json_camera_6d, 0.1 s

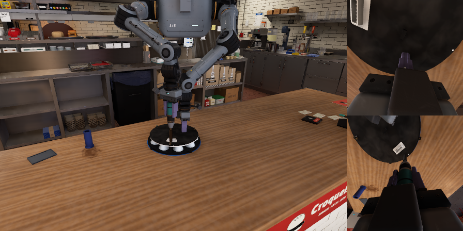R -14 -9 1009, 0 92 38, 80 23 -55, 36. L 59 82 1204, 0 92 39, -10 -38 92, 0. Base. Camera 597, 0 -92 -38
{"right": {"position": [-0.014, -0.009, 1.009], "rotation": [0.595, -0.305, 0.743, 0.803, 0.228, -0.550], "gripper": 0.036}, "left": {"position": [0.059, 0.082, 1.204], "rotation": [-0.995, 0.038, -0.095, -0.102, -0.384, 0.918], "gripper": 0.000}, "base": [0.000, 0.000, 0.000]}

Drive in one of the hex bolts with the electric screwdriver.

{"right": {"position": [-0.016, -0.008, 1.007], "rotation": [0.595, -0.305, 0.744, 0.804, 0.228, -0.549], "gripper": 0.001}, "left": {"position": [0.059, 0.085, 1.206], "rotation": [-0.995, 0.034, -0.096, -0.102, -0.384, 0.918], "gripper": 0.000}, "base": [0.000, 0.000, 0.000]}
